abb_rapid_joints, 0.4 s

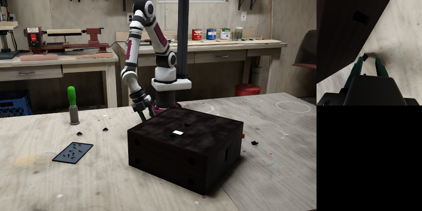R joints 46 33 129 33 40 -73, 255 -126 49, 18 37 -91, -35 -84 -41, 31. Camera 1333 -389 553, -91 24 -34, 26 97 0
MoveAbsJ [45.6,32.6,129.2,32.8,40.2,-72.5], vmax, fine, tool0;
g_MoveTo 31.5;

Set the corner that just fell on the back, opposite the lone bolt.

MoveAbsJ [42.0,30.0,135.6,44.0,31.3,-109.9], vmax, fine, tool0;
